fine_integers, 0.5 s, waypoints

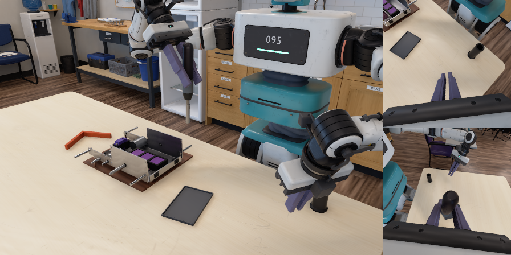R 394 -98 344, 4 63 -78, 100 -5 0, 30. L 424 235 127, -32 -30 -90, -82 56 11, 9. Base. Camera 990 442 577, -67 -61 -42, -67 74 -1
39369,-9845,34437,-18808,-17848,-6708,2959,42433,23484,12729,12893,-23671,1580,921,0,0,0

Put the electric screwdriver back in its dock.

32190,9272,32205,-16822,-19214,-6031,0,42370,23510,12737,12890,-23671,1586,960,-17,-2,4
